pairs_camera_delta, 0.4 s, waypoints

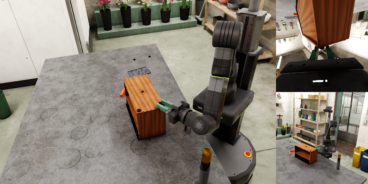R 107 55 1057, -69 -34 64, -71 46 -53, 25. Base. Camera 867, -8 -81 -59

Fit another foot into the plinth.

position x=-2 y=-7 z=-3 rotation rx=-19.8 ry=+12.4 rz=-14.3
